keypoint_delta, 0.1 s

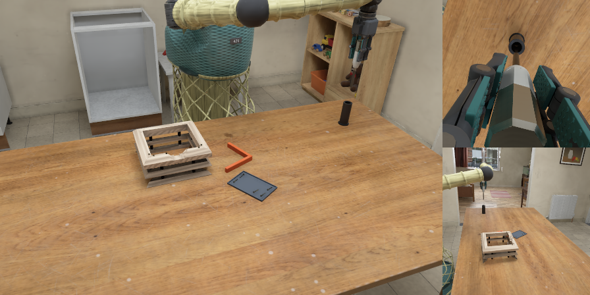R 569 496 1490, 0 100 1, 52 1 -85, 31. Base. Camera 816, 1 54 84, 100 -1 0

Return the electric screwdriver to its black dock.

R502530500515500475484500526 B500500500
